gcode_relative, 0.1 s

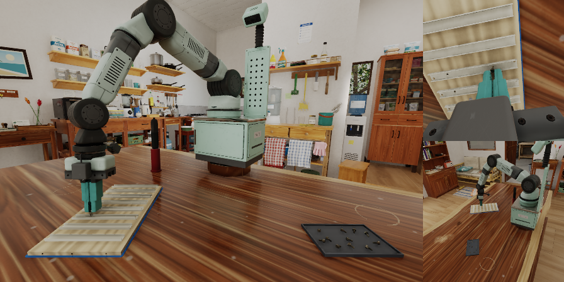R 540 -83 35, 6 4 -100, 58 -82 0, 5. Camera 739 405 270, -82 -55 -16, -56 83 1

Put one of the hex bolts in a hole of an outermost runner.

G91 G1 X0.5 Y0.0 Z-0.3 A0.0 B0.0 C0.0 S5.1
